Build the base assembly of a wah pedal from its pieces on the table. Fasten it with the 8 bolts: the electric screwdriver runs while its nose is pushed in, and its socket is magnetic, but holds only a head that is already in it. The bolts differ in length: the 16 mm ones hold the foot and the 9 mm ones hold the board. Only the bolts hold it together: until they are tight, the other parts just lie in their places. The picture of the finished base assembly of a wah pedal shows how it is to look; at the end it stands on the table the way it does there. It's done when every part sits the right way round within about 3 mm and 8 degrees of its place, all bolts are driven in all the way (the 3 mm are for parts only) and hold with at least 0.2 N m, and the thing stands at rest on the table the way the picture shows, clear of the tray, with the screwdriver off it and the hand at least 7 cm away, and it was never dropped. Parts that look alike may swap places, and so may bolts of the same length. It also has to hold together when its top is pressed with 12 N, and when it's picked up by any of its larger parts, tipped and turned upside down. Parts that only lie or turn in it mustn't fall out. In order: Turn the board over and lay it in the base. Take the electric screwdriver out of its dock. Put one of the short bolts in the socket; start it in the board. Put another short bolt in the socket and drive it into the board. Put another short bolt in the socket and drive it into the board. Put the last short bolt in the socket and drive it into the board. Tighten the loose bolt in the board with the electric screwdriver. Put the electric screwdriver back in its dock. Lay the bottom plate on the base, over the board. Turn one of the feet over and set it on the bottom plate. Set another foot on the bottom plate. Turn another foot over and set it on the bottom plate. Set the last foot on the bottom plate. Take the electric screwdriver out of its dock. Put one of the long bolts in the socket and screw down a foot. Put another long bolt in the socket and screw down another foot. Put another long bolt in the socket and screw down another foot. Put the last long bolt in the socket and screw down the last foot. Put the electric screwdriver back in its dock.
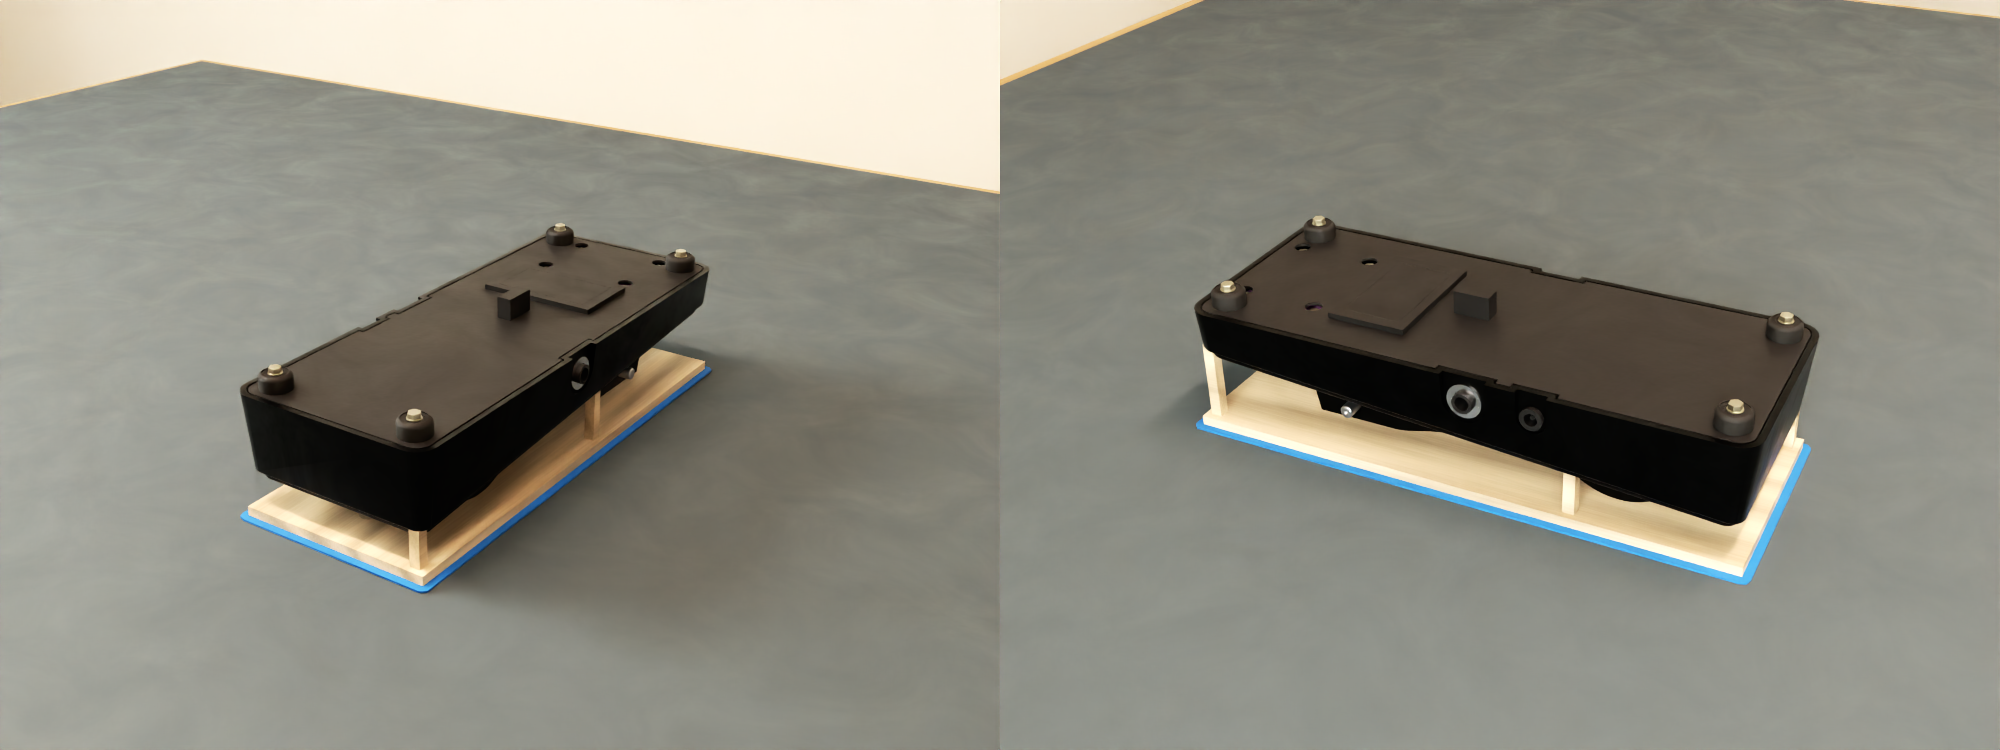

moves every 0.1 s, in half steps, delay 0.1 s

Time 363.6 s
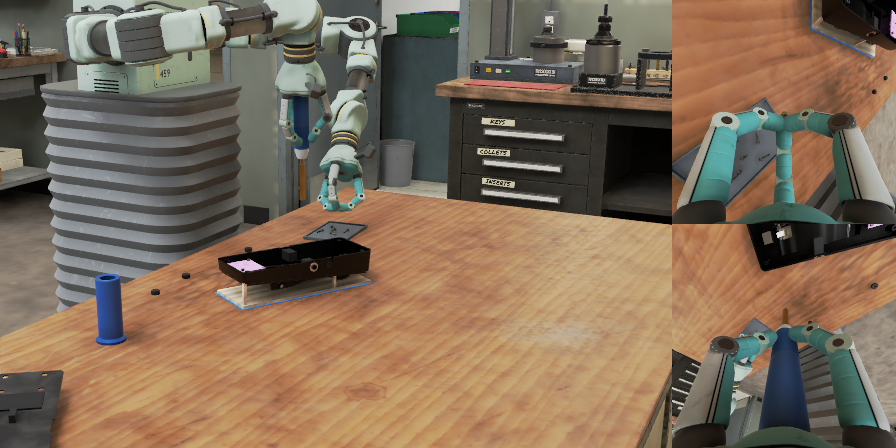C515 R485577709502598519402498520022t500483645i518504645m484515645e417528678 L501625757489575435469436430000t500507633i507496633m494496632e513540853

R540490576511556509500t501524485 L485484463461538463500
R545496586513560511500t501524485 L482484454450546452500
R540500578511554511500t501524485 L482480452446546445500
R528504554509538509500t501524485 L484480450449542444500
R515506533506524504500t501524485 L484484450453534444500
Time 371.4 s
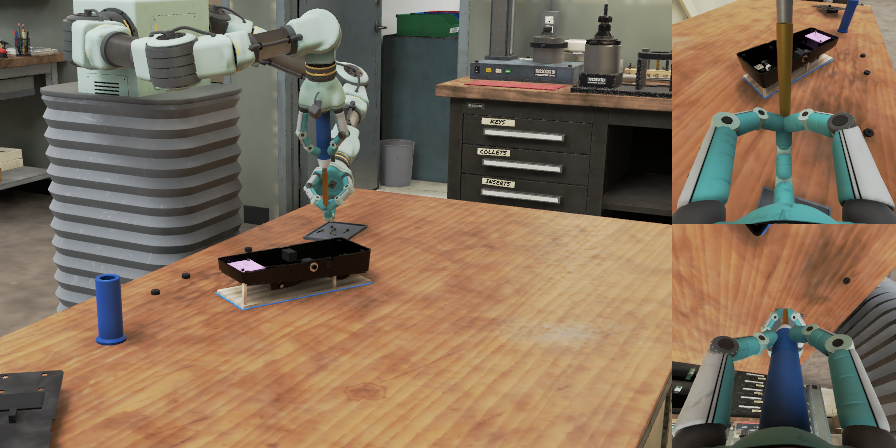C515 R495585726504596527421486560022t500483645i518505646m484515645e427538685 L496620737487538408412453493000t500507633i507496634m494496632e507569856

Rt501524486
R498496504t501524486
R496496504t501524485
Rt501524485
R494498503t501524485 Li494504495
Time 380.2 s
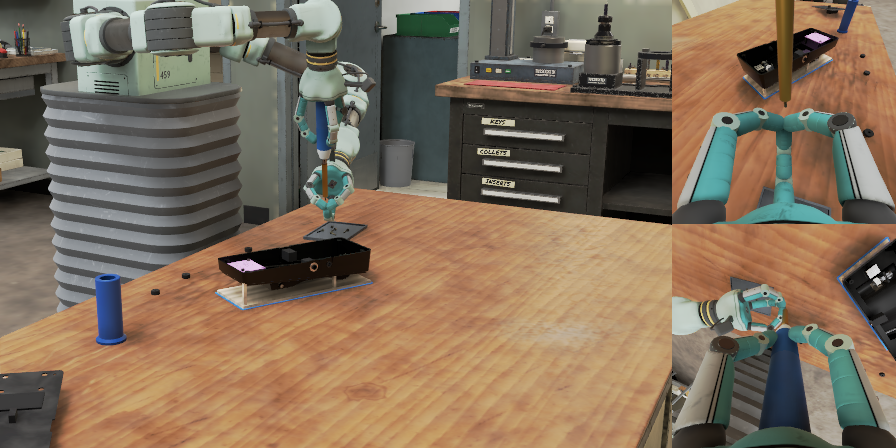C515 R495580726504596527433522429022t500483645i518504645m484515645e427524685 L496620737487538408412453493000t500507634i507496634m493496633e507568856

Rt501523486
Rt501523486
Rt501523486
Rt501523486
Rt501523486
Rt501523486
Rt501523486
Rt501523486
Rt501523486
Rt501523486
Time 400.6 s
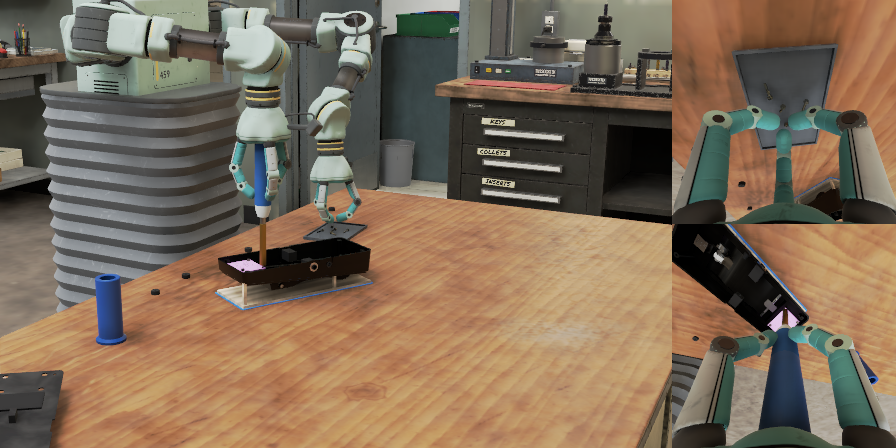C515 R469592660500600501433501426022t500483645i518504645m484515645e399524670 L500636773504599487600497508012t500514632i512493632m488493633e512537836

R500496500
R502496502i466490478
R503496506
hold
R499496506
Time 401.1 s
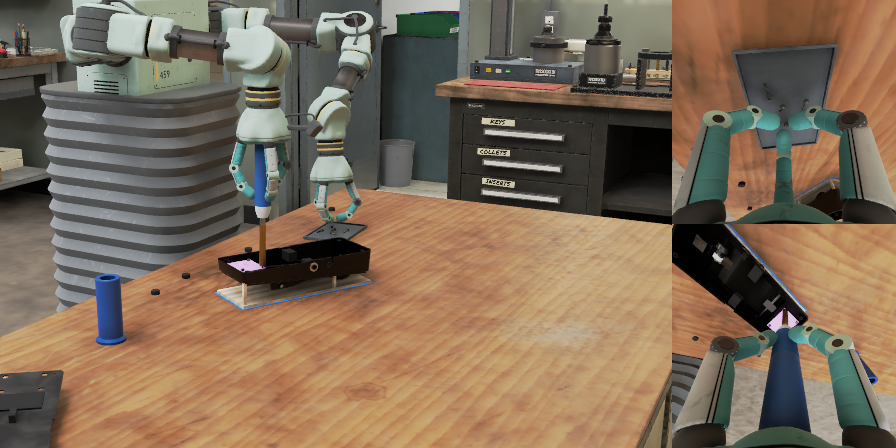C515 R469592660500600501433500426022t500483645i517505645m484515645e400524671 L500636773504599487600497508012t500514632i512493632m488493633e512537836

R498494504
hold
R498496504500500498500
R498496504
hold
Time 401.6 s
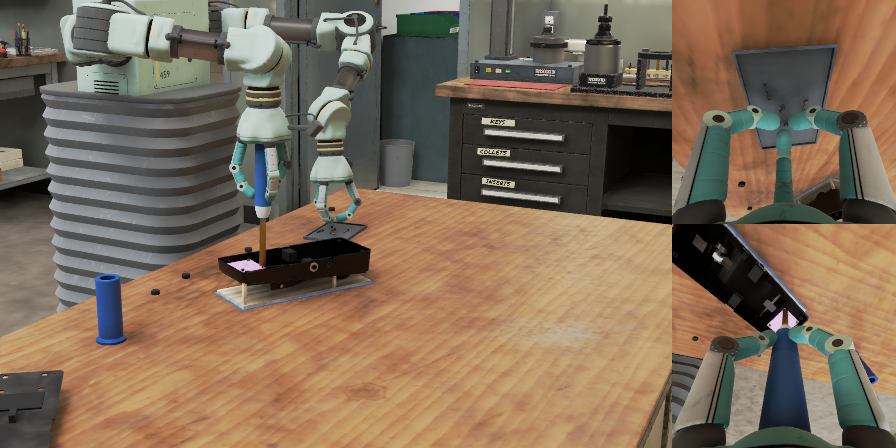C515 R469592660500600501433500426022t500483645i517505645m484515645e399524670 L500636773504599487600497508012t500514632i512493632m488493633e512537836

hold
hold
hold
hold
hold
hold
hold
hold
hold
hold
hold
hold
hold
hold
hold
hold
hold
hold
hold
hold
hold
hold
hold
hold
hold
Rt500522488
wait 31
R498498504
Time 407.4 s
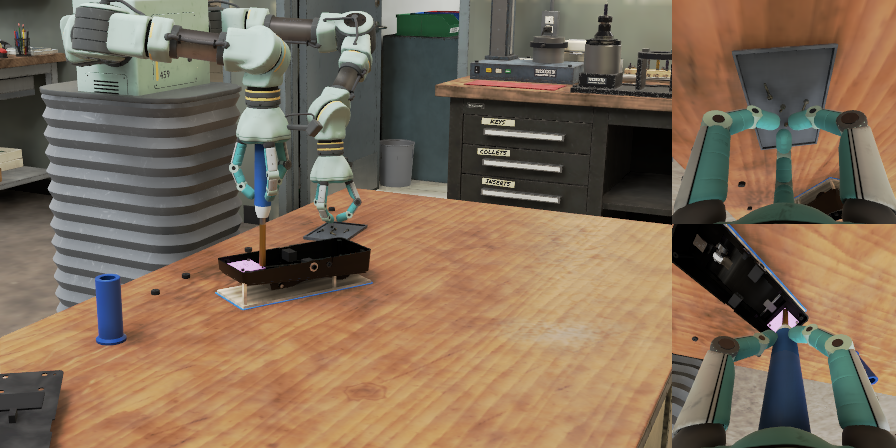C515 R469592660500600501433500426022t500483645i517505645m484515645e399524670 L500636773504599487600497508012t500514632i512493632m488493633e512537836

R498504504
R498510504
R498516502
R500518502
R500516502
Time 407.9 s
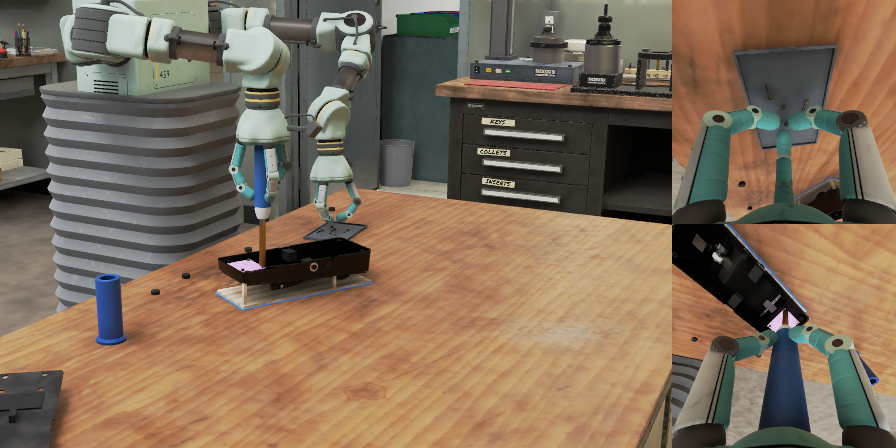C515 R469593660500600500433500426022t500483645i517505645m484515645e399525670 L500636773504599487600497508012t500514632i512493632m488493633e512537836

R498516502
hold
hold
R498516502
R498512502
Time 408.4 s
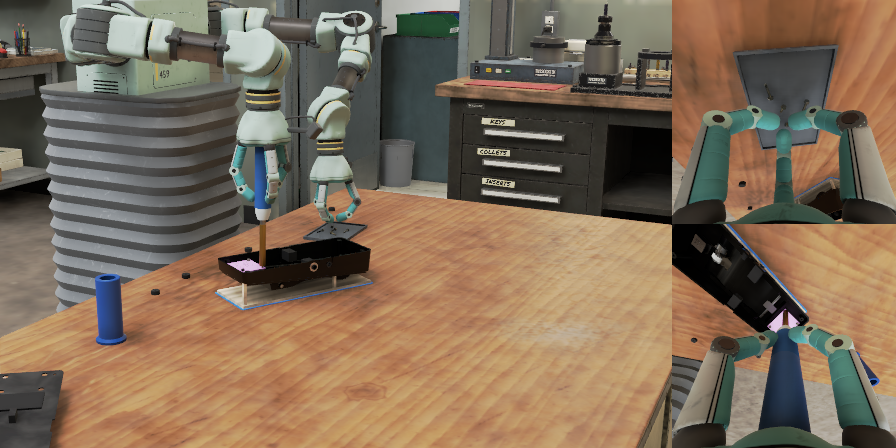C515 R469594660500600500433500426022t500484645i517505645m484515645e400525671 L500636773504599487600497508012t500514632i512493632m488493633e512537836

R498506502
R496500502
R496494502
R496492502
R498492502
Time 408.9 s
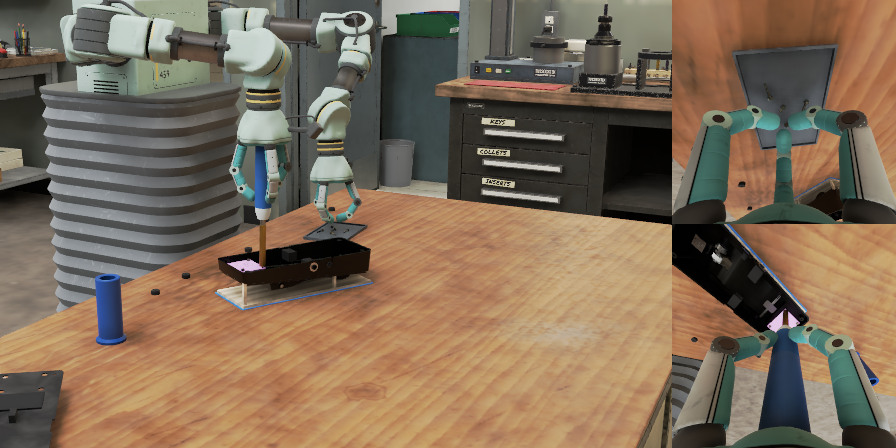C515 R469593660500600501433500426022t500483645i517505645m484515645e399525671 L500636773504599487600497508012t500514632i512493632m488493633e512537836

hold
hold
hold
R498494504
hold
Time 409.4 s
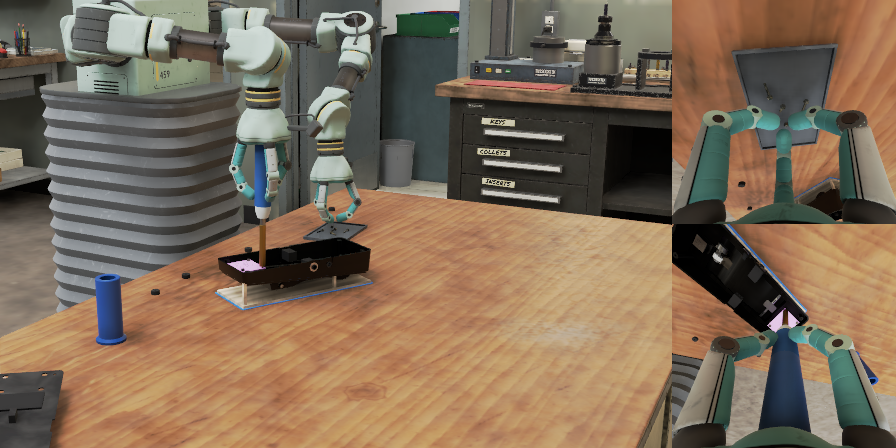C515 R469593660500600501433501426022t500483645i517505646m484515645e399525670 L500636773504599487600497508012t500514632i512493632m488493633e512537836

hold
hold
hold
R500496504
R500504504
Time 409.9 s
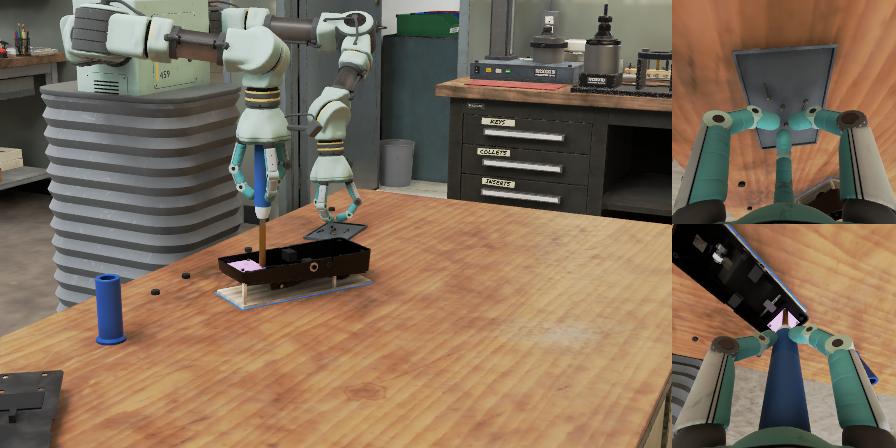C515 R469593660500600501433501426022t500483645i517505646m484515645e399525670 L500636773504599487600497508012t500514632i512493632m488493633e512536836

R500518504
R498532504
R498540502t499521488
R498542502t499521488
R498544500t500523486i467486477m529477479
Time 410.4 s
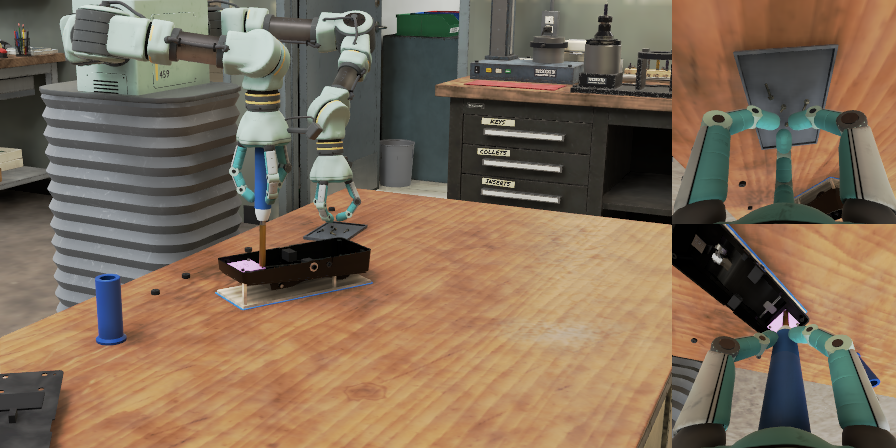C515 R469594660501600500433501426022t500484645i517505645m484516645e400526671 L499635773505599487600496508012t500514632i512493632m488493633e512537836

R496544500
R496544498t500522487
R494544498
hold
hold
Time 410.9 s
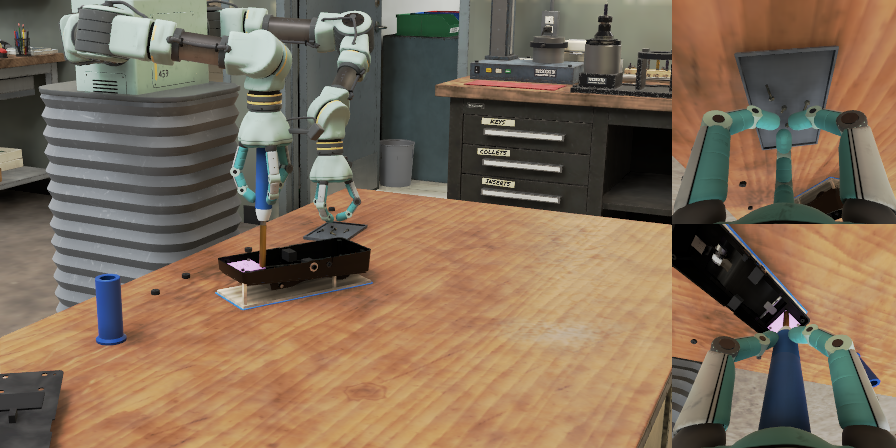C515 R470594661500600500433500426022t500484645i517505645m484516645e401526671 L499636774504599486600497508012t500514632i512493632m488493633e512537836

hold
hold
hold
hold
R492544497
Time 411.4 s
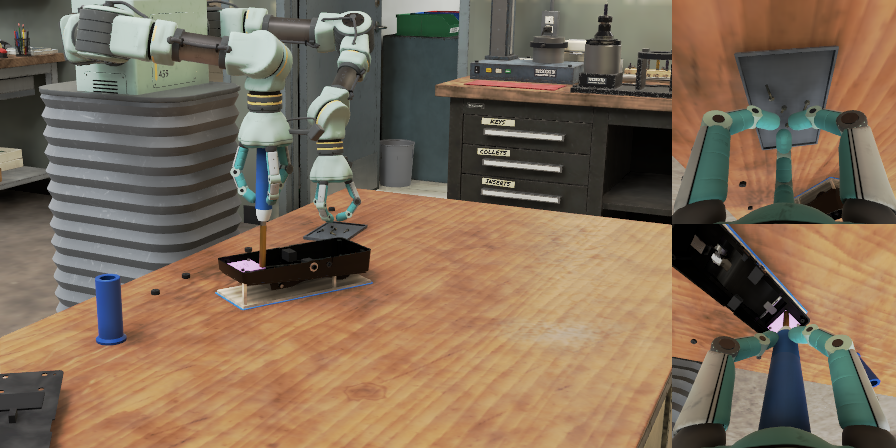C515 R470594660500600500433500426022t500484645i517505645m484516645e401526671 L499636774504599486600497508012t500514632i512493632m488493633e512537836

hold
hold
hold
hold
hold
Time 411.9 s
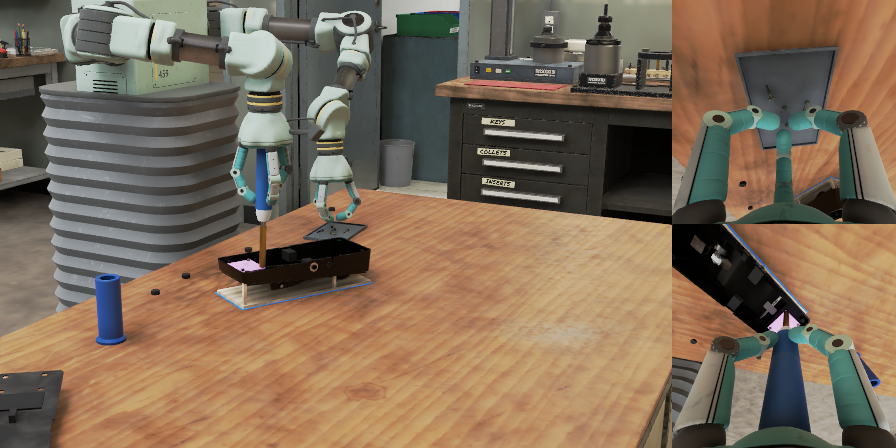C515 R470594660500600500433500426022t500484645i517505645m484516645e401526671 L499635774504599486600497508012t500514632i512493632m488493633e512537836

hold
R494544499
hold
hold
hold
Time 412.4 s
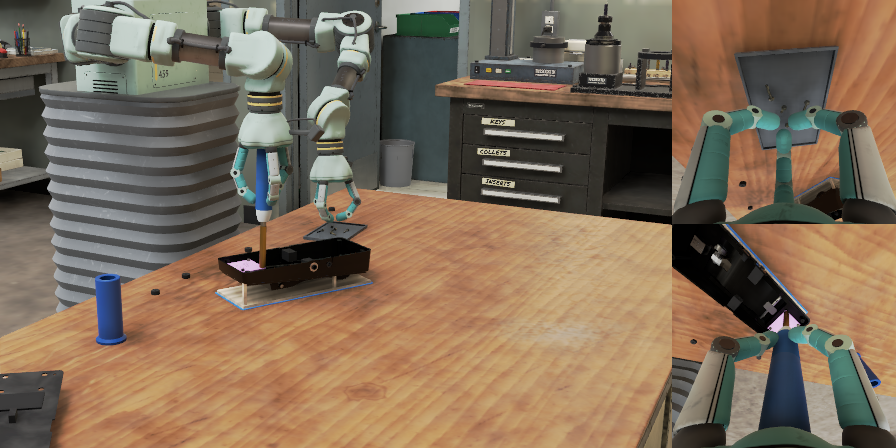C515 R470595661500600500433500426022t500484645i517505645m484517645e401526671 L499635774504599486600497508012t500514632i512493632m488493633e512537836

hold
hold
R492542495
hold
hold
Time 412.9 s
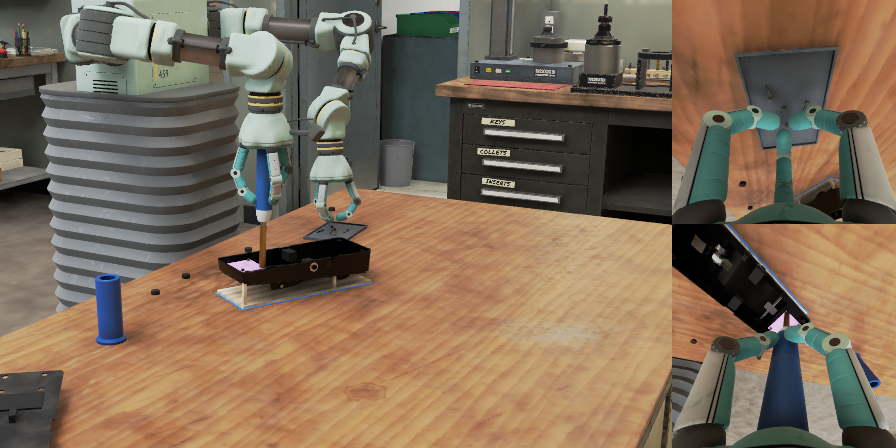C515 R470595661500600500433500426021t500485644i516500644m487520644e401526671 L499635774504599486600497508012t500514632i512493632m488493633e512537836

R492544497t500515492i479492487m520484488
Rt500504499i494498498m505495499
Rt500499500i501500500m499500500
Rt500498500i502501500m498501500
Rt500496500i503502500m498501500
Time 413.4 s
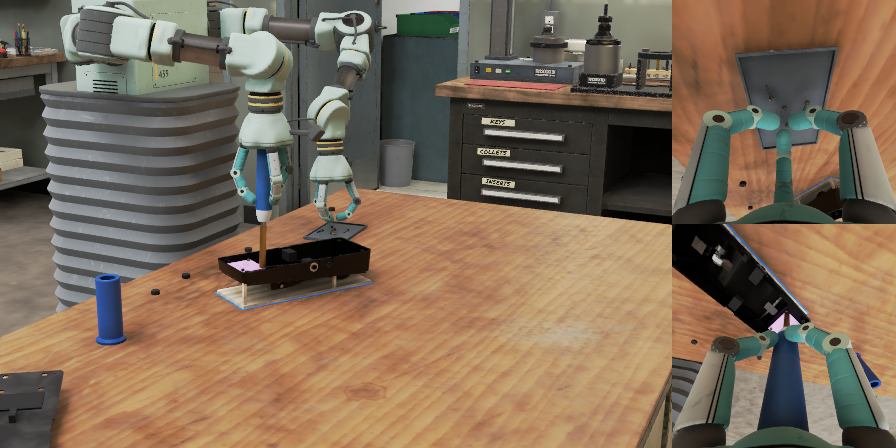C515 R470595661500600500433500426025t500483645i518500645m485522645e401526671 L499635774504599486600497508012t500514632i512493632m488493633e512537836

Rm498500500
Ri502502500
Rm498499500
hold
hold
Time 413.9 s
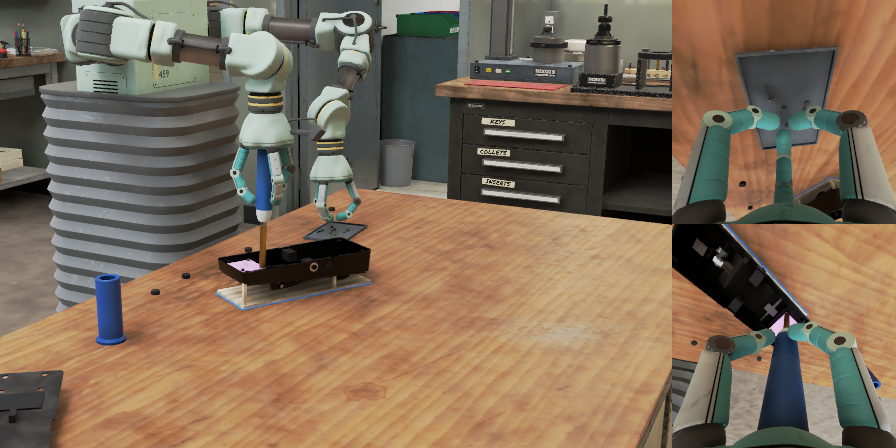C515 R470595661501600500433501426030t500480645i520502644m482523645e401526671 L500635774504599486600497508012t500514632i512493632m488493633e512537836

R488544497
Rm501500500
Rt500501501i495507502m497490501
hold
Rt500502501m494493501
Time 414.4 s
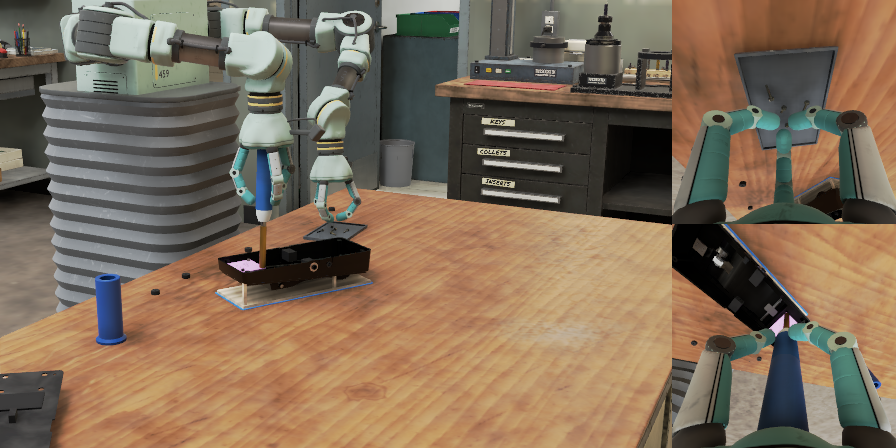C515 R470595661501600500433501426029t500480646i518506646m480519646e401527671 L500635774504599486600497508012t500514632i512493632m488493633e512537836

R488544497t500503501i500502501
Rt500504500
Rt500504500i500501500
Rt500505500
Rt500507497i489495495m509494497
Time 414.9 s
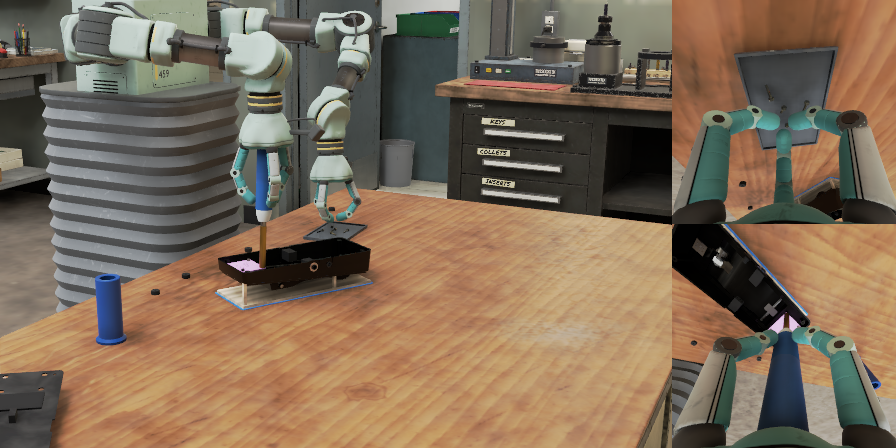C515 R470595661501600500433501426027t500484647i518509647m475515646e401527671 L500635774504599486600497508012t500514632i512493632m488493633e512537836

Rt500516490i477488486m522487489
Rt500525484i468482476m532481480
R488540497t500525484i468482475m532482479
R488530497
R488518497
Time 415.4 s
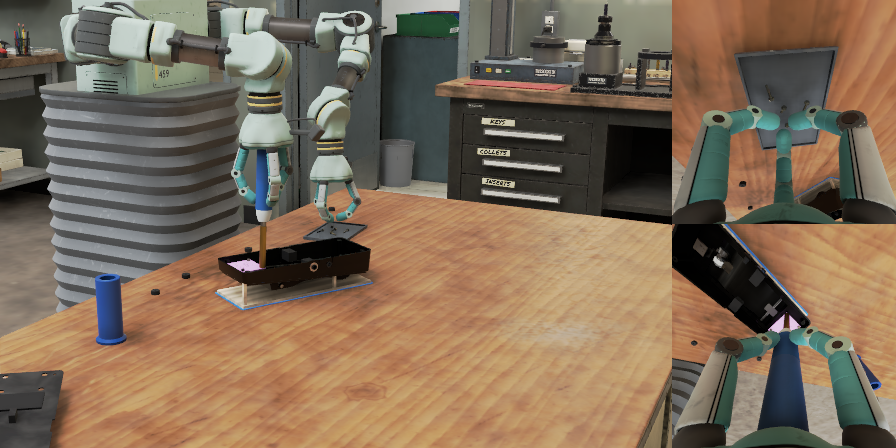C515 R470595661501600500433501426022t500486646i515507646m478512646e401526671 L500635774504599486600497508012t500514632i512493632m488493633e512537836

R488506497
R490496497
R490488499i468484476
R490480501
R492476501498500502500
